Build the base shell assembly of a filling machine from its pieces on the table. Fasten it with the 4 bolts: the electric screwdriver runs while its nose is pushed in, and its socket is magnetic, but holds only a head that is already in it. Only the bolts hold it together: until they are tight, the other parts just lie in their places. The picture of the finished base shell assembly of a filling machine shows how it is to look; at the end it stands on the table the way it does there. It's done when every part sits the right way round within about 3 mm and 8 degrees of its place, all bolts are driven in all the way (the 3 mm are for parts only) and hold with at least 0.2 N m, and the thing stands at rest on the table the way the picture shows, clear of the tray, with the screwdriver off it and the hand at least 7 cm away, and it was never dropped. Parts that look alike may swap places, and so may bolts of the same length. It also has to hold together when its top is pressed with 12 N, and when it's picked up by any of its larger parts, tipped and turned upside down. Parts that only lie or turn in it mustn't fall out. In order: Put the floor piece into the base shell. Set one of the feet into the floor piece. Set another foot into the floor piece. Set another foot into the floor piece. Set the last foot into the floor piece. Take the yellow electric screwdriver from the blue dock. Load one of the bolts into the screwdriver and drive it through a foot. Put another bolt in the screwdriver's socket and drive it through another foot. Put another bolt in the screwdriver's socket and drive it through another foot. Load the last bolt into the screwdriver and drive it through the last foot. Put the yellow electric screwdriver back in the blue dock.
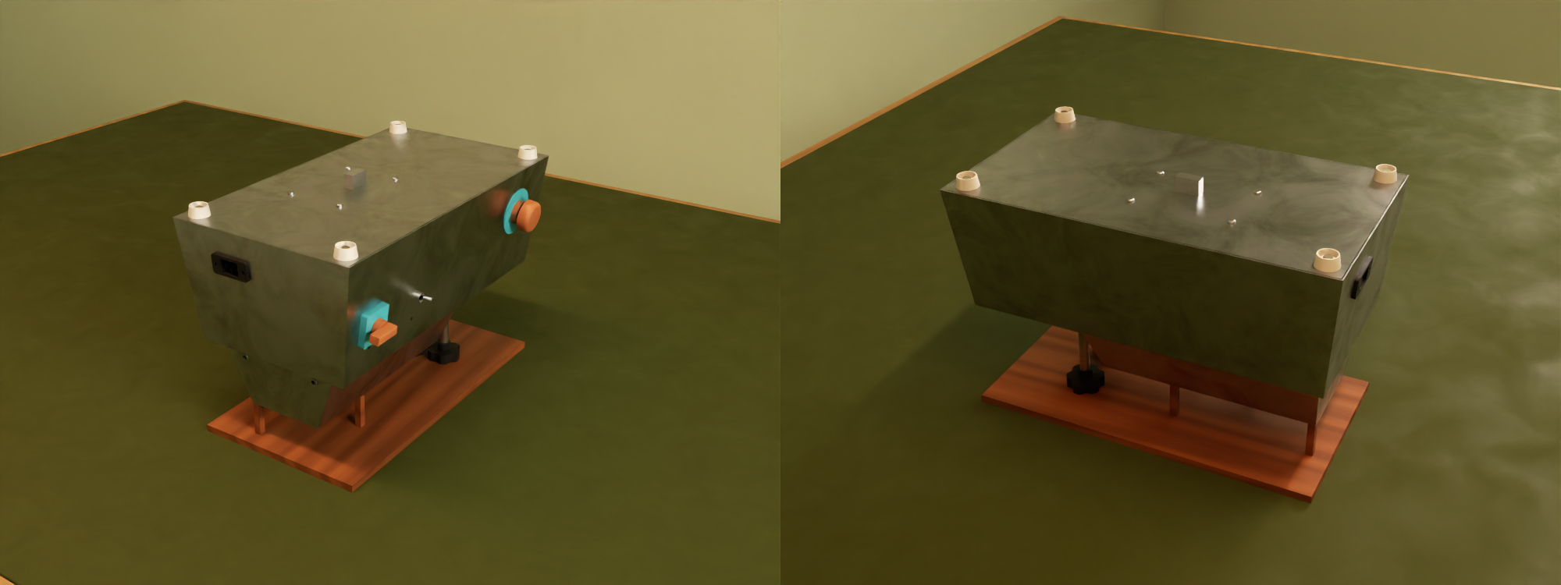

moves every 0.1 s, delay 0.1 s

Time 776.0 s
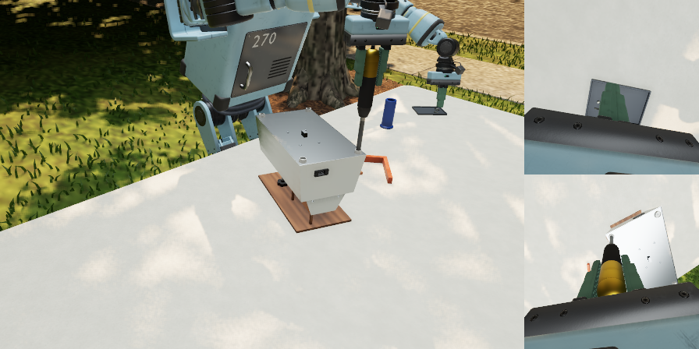C530 R553572459500600500401500489031e481535478 L672650632499597477400499500000e617560685

hold
hold
R500508500
R500509500
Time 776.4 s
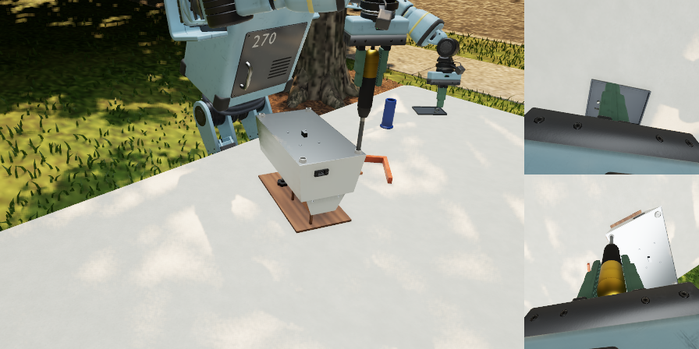C530 R553572459500600500401500489031e481535478 L672649632499597477400499500000e617560685

hold
hold
hold
hold
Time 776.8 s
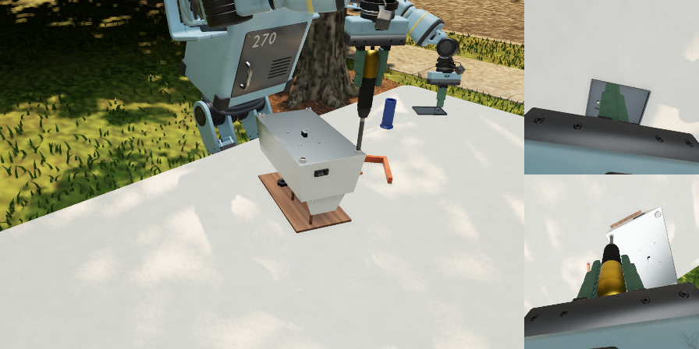C530 R553572459500600500401500489031e480535478 L672649632499597477400499500000e617560685

hold
hold
hold
hold
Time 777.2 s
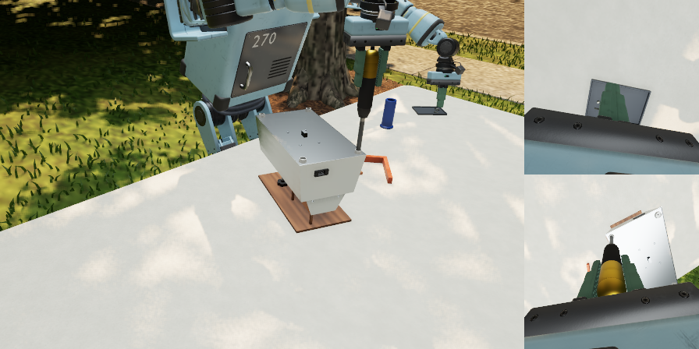C530 R553572459500600500401500489031e480535478 L672649632499597477400499500000e617560685

hold
hold
R500509499
hold
hold
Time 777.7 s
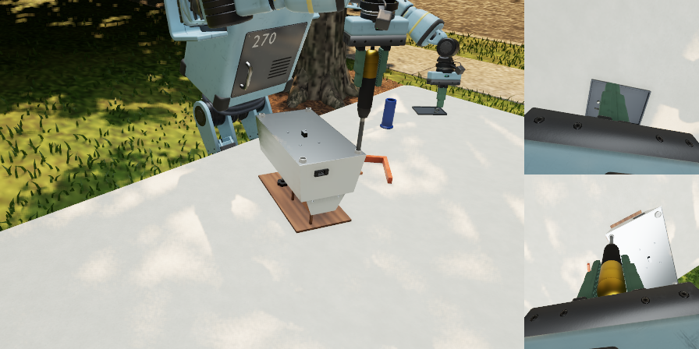C530 R553572459500600500401500489031e480535478 L672649632499597477400499500000e617560685

hold
hold
hold
hold
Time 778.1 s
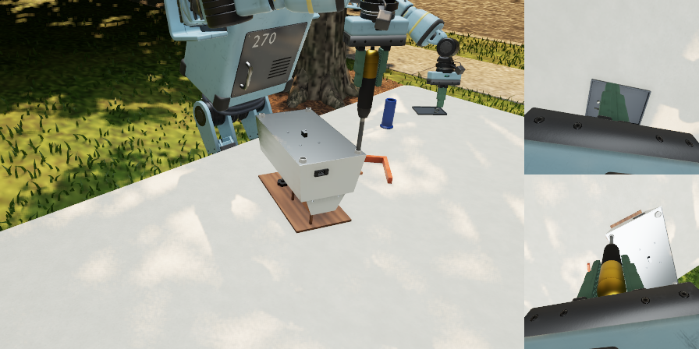C530 R553572459500600500401500489031e480535478 L672649632499597477400499500000e617560685

hold
hold
hold
hold
